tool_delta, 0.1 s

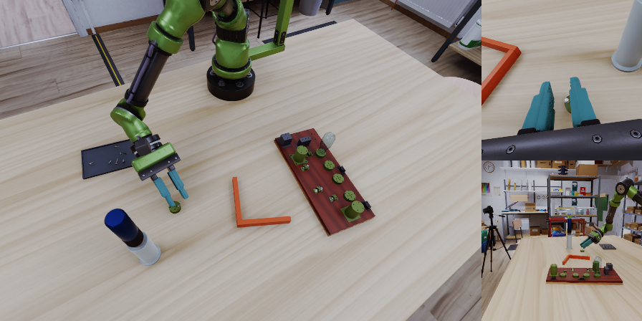R -114 540 255, 51 56 -65, -79 1 -61, 24. Camera 588, 6 83 56, 100 -7 0

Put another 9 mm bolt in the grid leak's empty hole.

R499500501503467498500
